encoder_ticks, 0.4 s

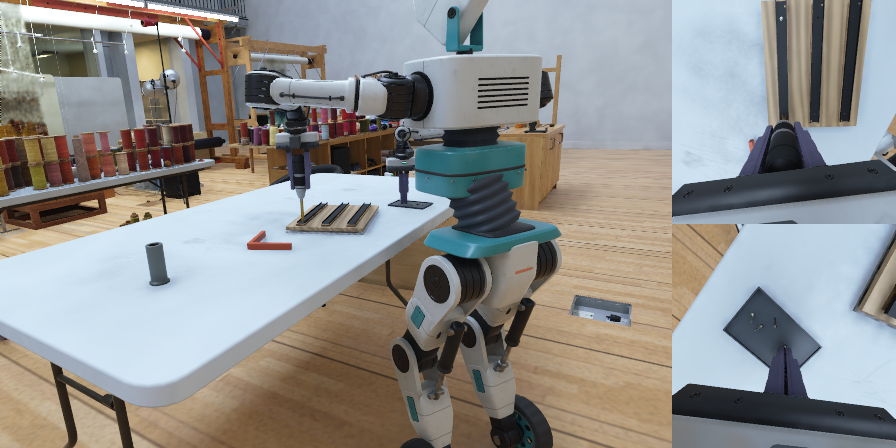R joints 70 24 -82 70 -107 84 -106, 547 -150 15, 0 0 -100, 47 88 0, 2. L joints 103 61 -106 103 -85 84 6, 453 321 148, 0 0 -100, -58 -82 0, 37. Torso joints 341. Base. Camera -877 878 409, 86 -44 -26, -47 -88 -5
2848,2321,1119,2848,830,3001,841,2,3220,2737,837,3219,1081,3001,2116,37,341,0,0,2048

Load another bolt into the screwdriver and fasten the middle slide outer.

2854,2322,1120,2851,834,3010,842,0,3135,2748,952,3219,1050,3050,2116,10,333,0,0,2048
